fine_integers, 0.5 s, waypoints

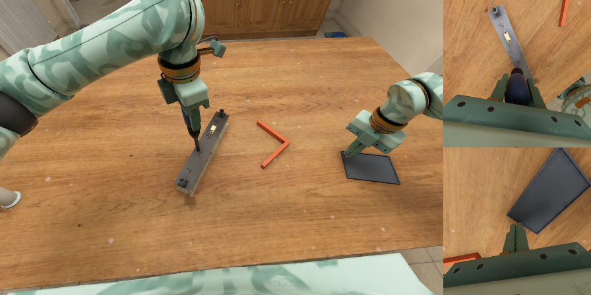R 425 -414 43, -4 8 -100, -80 -60 -1, 2. L 463 38 191, 0 0 -100, -91 -41 0, 37. Base. Camera 170 -6 516, 54 -5 -84, -8 -100 0
42487,-41402,4344,-27671,13765,1102,161,46349,3810,19134,26368,-16997,33,3665,0,0,0

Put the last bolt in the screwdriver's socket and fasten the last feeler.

44130,-31974,5200,-26552,13687,3195,0,46364,3812,18782,26351,-16983,43,2666,21,-21,-2
